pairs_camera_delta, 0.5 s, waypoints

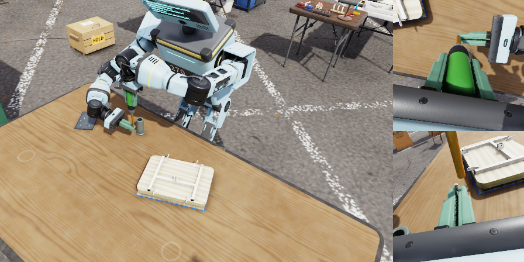R -310 -17 1464, 90 44 -6, -34 60 -73, 3. L -292 -130 1349, -6 76 65, -82 -41 40, 33. Base. Camera 1094, 7 -75 -65

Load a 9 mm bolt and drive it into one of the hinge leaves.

R: position x=+0 y=+0 z=+0 grip=+3 | L: position x=+1 y=-2 z=+6 grip=-10 | base forward=+0 left=+0 turn_left=+0.0
